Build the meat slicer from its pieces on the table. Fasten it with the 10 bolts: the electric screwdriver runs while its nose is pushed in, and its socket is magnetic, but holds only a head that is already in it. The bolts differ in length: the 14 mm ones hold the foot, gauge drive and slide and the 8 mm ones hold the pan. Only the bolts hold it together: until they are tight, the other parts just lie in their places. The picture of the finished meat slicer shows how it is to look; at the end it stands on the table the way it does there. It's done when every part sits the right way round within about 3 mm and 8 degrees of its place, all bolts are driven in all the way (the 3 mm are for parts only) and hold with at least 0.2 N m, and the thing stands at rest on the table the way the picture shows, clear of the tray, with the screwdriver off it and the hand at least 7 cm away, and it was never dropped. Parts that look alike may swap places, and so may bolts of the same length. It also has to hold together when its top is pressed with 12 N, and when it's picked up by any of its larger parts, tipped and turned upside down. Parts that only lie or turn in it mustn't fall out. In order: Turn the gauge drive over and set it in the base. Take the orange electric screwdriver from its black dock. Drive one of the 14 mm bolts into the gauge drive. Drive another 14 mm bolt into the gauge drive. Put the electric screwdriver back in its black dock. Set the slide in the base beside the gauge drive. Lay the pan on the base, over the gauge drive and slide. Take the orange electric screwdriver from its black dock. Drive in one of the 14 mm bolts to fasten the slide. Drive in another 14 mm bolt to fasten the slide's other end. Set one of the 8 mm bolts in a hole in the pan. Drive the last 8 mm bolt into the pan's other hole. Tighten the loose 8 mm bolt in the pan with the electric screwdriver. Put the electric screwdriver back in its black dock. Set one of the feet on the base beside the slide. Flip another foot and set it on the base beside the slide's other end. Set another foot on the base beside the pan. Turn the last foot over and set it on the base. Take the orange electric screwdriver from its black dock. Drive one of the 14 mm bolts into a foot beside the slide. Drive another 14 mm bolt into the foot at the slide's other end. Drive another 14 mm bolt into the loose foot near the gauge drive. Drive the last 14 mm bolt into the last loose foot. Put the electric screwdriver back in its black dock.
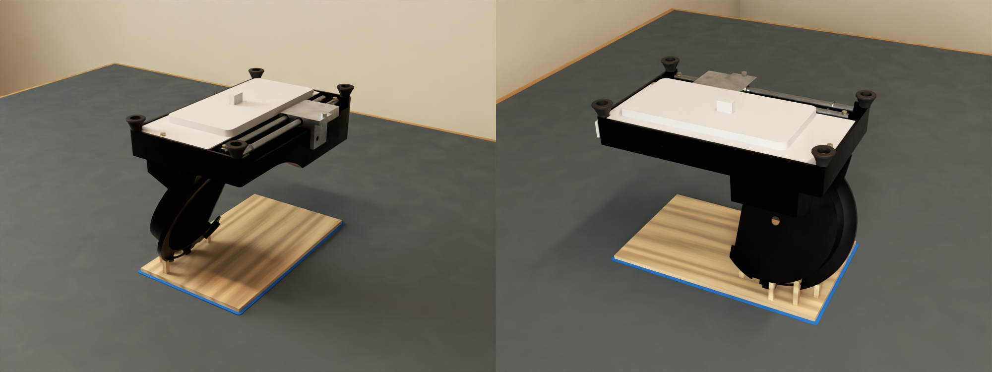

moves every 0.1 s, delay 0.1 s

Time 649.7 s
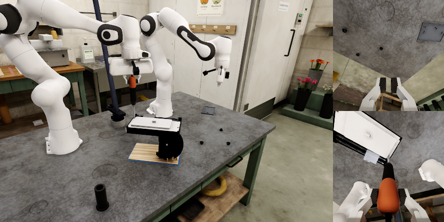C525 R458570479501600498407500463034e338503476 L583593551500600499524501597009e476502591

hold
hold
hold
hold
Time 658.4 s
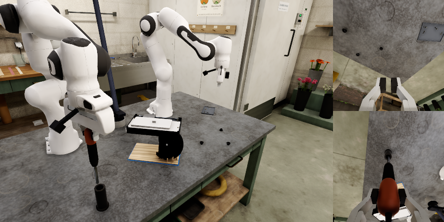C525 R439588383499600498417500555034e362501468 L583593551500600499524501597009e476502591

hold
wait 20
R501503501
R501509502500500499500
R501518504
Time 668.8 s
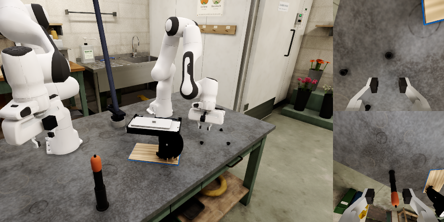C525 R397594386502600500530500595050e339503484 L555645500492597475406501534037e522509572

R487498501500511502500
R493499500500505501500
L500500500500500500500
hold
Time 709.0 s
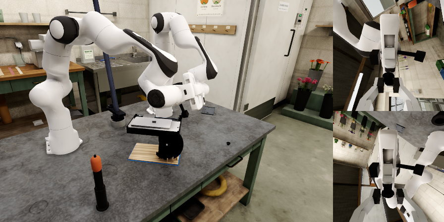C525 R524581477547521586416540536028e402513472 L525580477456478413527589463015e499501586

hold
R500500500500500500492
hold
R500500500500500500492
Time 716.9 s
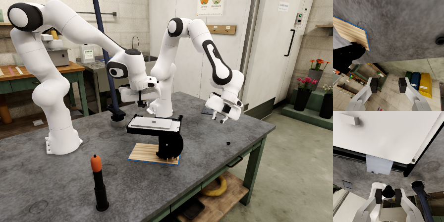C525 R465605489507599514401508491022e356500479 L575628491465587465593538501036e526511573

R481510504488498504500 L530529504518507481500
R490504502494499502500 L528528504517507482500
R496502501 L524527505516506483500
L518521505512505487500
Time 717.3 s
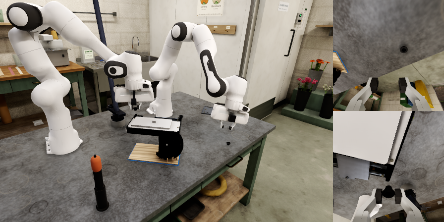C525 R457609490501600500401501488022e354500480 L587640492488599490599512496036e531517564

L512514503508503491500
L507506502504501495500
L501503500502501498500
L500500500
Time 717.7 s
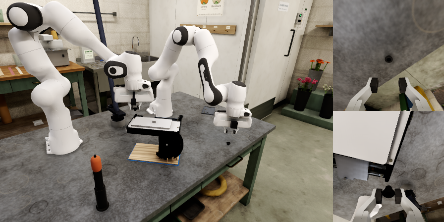C525 R457609490500600500401500488022e354500480 L592645493499600500600501493036e531520560

hold
hold
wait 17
R500501500
R501504501
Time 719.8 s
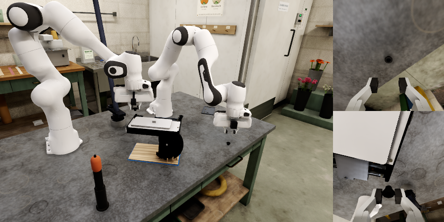C525 R458609490501600500401501488022e354500480 L592645493499600500600501493036e531520560

R501508501
R501511501
R501512500501500500500
R501508500
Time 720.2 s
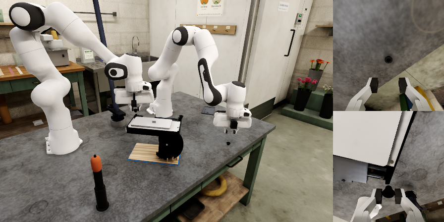C525 R458613491500600500401500488022e358500480 L592645493499600500600501493036e531519560

R500505499
R501502500
R500502500
R500501500
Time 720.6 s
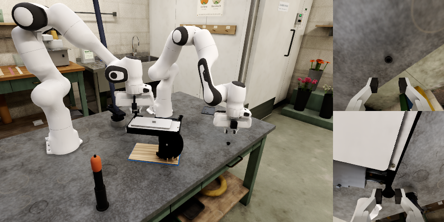C525 R458615490501600501401501488022e359500480 L592645493499600500600501493036e531519560

R500501500
hold
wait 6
R500500500500500500514
R500500500500500500508
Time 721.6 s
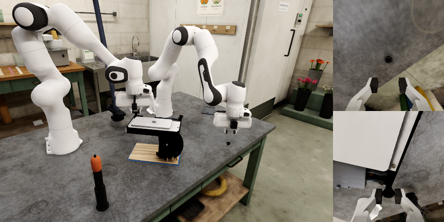C525 R458615490501600501401501488022e359500480 L592645493499600500600501493036e531520560

hold
hold
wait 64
L500503500
L500508500
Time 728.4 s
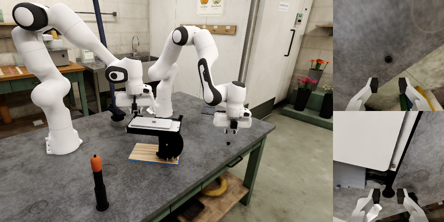C525 R458615490501600501401501488030e359500480 L592645493499600500600501493036e531520560

L499516499500499500500
L499524499
L499528499
L500529501
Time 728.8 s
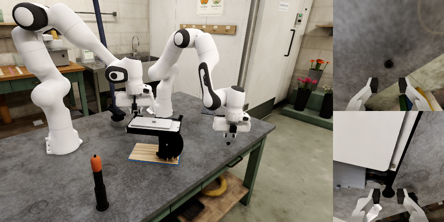C525 R458615490501600501401501488030e359500480 L592655493499600500600501494036e534524556

L500524501
L500518501
L501510500
L501506500
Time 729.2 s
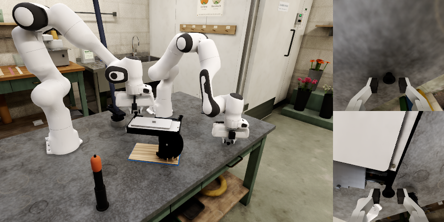C525 R458615490501600501401501488030e359500480 L592662493499600500600501494036e537529553

hold
hold
hold
L500500500500500500491
hold
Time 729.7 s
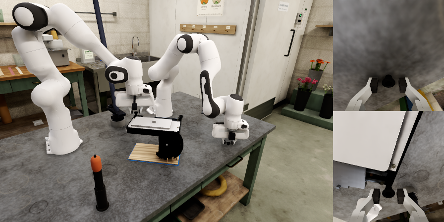C525 R458615490501600501401501488030e359500480 L592663493499600500600501494036e538529553

hold
hold
L500500500500500500491
hold
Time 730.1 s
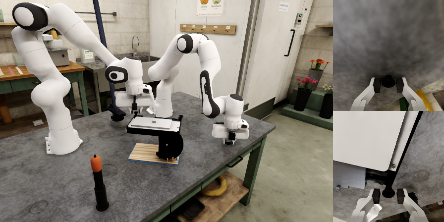C525 R458615490501600501401501488030e359500480 L592663493499600500600501494022e538529553

L500500500500500500492
hold
L500500500500500500492
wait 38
R500499500 L500496500
R500497500 L500492500
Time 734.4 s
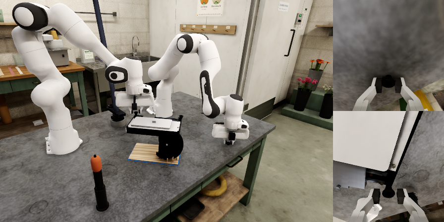C525 R458615490500600501401501488030e359500480 L592663493499600500600501494022e538529553

R500491499 L500483499
R500485499 L498477498
R501479497 L494470494500499500500
R500475494500501501500 L487468491
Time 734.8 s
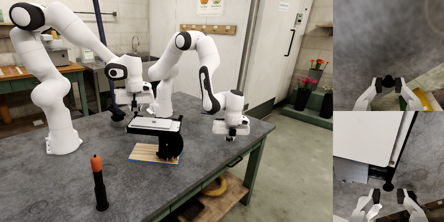C525 R458609490501600501401501488030e355500480 L591654492499600500600501494022e534524556

R501476483500505501500 L479466486500499500500
R502481470500508500500 L473466483500498500500
R502488459500512500500 L468469480501498500500
R501492453500514500500 L467470478501498500500
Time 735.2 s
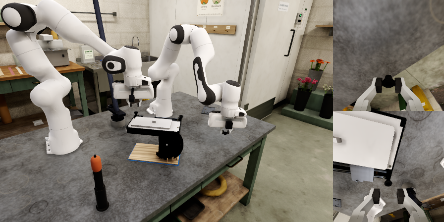C525 R458601479500600501400500499030e349500479 L580639486500600499600500497022e525516560

R499494451500514500500 L465472476501498501500
R497495450499514500500 L465473475500498501500
R493496449499515501500 L464475474500498500500
R489496448499515501500 L465476474500498500500
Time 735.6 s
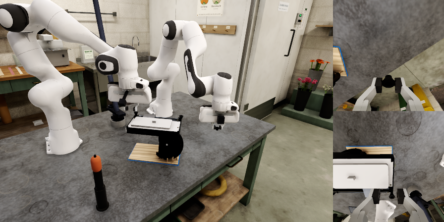C525 R456599458500600501402500521030e348501479 L564628477500600500600500500022e516511563

R486498448500515500500 L465476475500498500500
R484502450500515500500 L465476476500498501500
R483504452499515500500 L463478476500498501500
R481503455499514500500 L462480475500498500500
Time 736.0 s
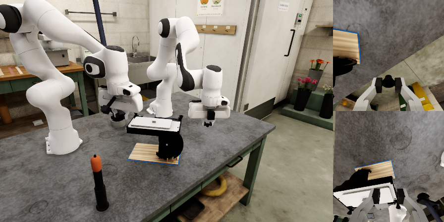C525 R448599437500600501409500542030e347501479 L549618467500600500600500504022e510509564

R478504455499514500500 L461482473500498500500
R474505455499515500500 L461483471500498500500
R471506457499515501500 L462486472500498501500
R470506458499515500500 L461489472500498501500
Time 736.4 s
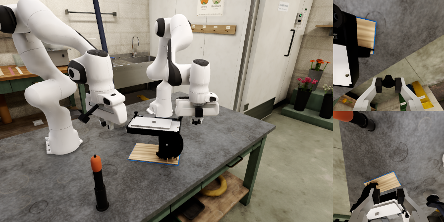C525 R437601418500600501420500560030e346501479 L532611456500600500600500508022e506509562

R468507460500515500500 L463493474500498500500
R465508462500515501500 L466495476500498500500
R463508465499514501500 L474497483
R461508468499514500500 L483498490500499500500
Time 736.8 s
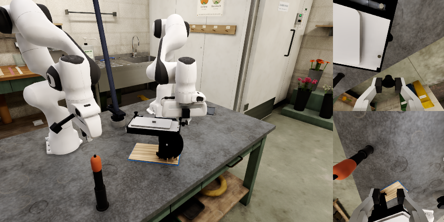C525 R422604403500600501435499576030e345501479 L517609447500600500599500510022e504512557

R459508471499514500500 L492499496
R456509472500515501500
R453510474500515501500 L500500500
R450512477499515500500
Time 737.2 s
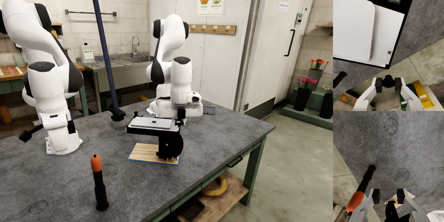C525 R402608392500600501453499588030e344501479 L515608446500600500599500511022e504512557

R451512480499515500500
R453511483499515501500
R454512487500515501500
R453513491500515500500
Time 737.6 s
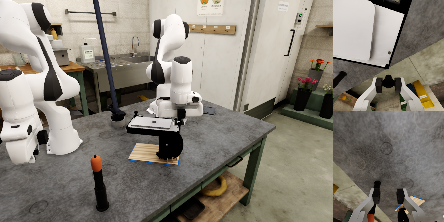C525 R382612385500600500474500597030e343501480 L515608446500600500599500511022e504512557

R451513495500515501500
R449512497499515501500
R449513500499515501500
R450516502500515500500
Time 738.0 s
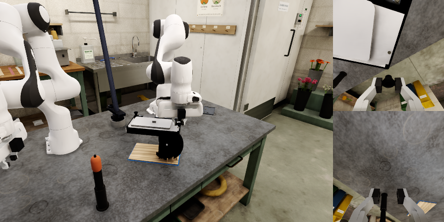C525 R360618385500600500496500600030e342502482 L515608446500600500599500511022e504512557

R452518504500514500500
R453520507500514501500
R453521509500514501500
R453520511500514501500
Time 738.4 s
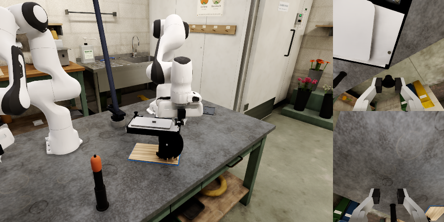C525 R340626389500600500517500598030e342502480 L515608446500600500599500511022e504512557

R454520514500515501500
R456522516500515501500
R457524518500514501500
R458524520500514501500
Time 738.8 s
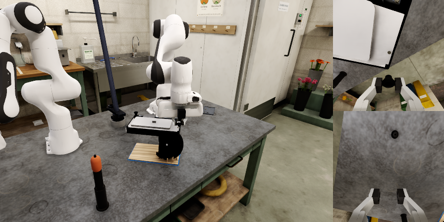C525 R322635396500600500538500593030e344502473 L515608446500600500599500511022e504512557

R464523519500513500500
R472521515500510500500
R478517512500508501500
R483512510500506502500
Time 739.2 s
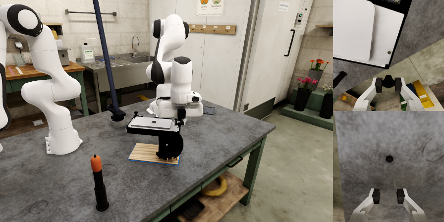C525 R309644404501600500552500585030e349503460 L515608446500600500599500511022e504512557

R490508507500504502500
R496504504
hold
hold
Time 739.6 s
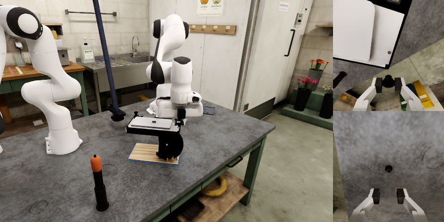C525 R306646406499600500555501583030e351504456 L515608446500600500599500511022e504512557

hold
R500500499
hold
hold
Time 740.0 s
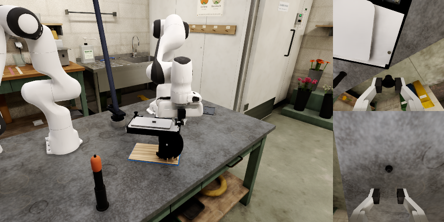C525 R307646406499600500555501583030e351504456 L515608446500600500599500511022e504512557

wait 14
L500501500
L500504500499500500500
L500508501
L500512502
L500513501
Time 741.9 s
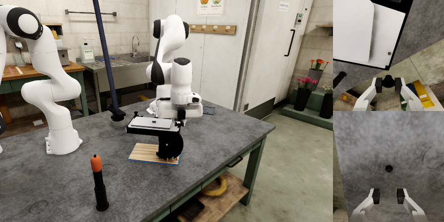C525 R307646406499600500555501583030e351504456 L515610446500600499599500511022e504512556

L499511500
L499506499499500500500
L499503499
L499503500
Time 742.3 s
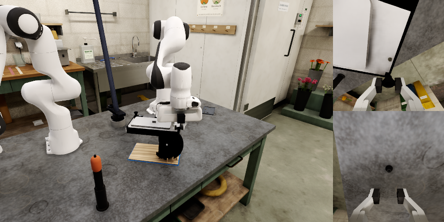C525 R307646406499600500555501583030e351504456 L514614446500600499599501511022e504513555

L500503500
L500502500
hold
hold
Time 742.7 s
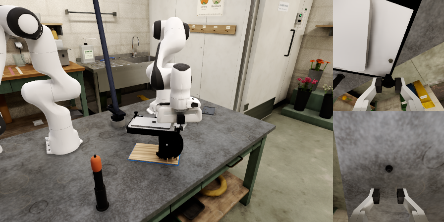C525 R307646406499600500555501583030e351504456 L514615446500600498599501511022e504513555

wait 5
L500501500500500500514
L500501500500500500508
hold
hold
hold
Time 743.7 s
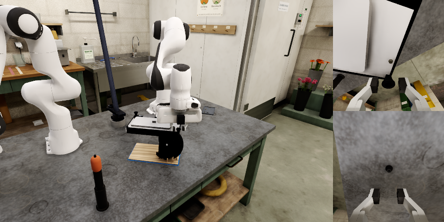C525 R307646406499600500555501583030e351504456 L514616446500600499599501511030e504513555

hold
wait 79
R500502500
R499506500
R499512500
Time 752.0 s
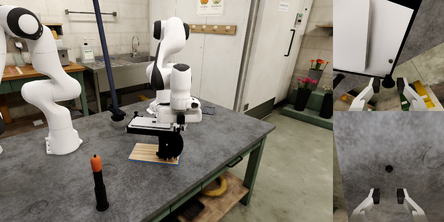C525 R306647406499600500555501583030e352504454 L514616446500600498599501511030e504513555

R499522501
R500528501
R500530501
R500524500
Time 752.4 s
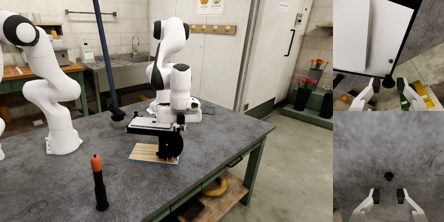C525 R306657406499600500555501583030e352511439 L514616446500600498599501511030e504513555

R500518500
R500511500
R500506500
R500503500
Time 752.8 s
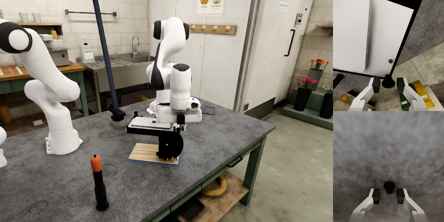C525 R306663406499600500555501583030e350515433 L514616446500600498599501511030e504513555

hold
hold
R500500500500500500492
hold
R500500500500500500491
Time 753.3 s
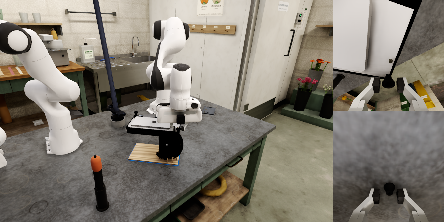C525 R306663406499600500555501583024e350515433 L514616446500600498599501511030e504513555

R500500500500500500491
R500500500500500500492
R500500500500500500493
hold
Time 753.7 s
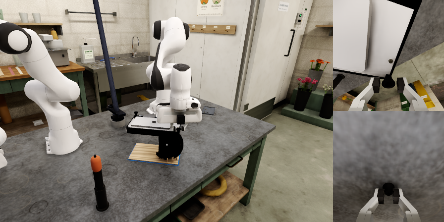C525 R306663406499600500555501583014e350515433 L514616446500600498599501511030e504513555

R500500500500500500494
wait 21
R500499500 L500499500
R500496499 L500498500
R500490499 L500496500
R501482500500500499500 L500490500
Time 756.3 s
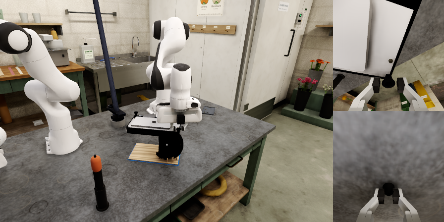C525 R306662405500600500555501583014e351514435 L514615446500600498599501511030e504513555

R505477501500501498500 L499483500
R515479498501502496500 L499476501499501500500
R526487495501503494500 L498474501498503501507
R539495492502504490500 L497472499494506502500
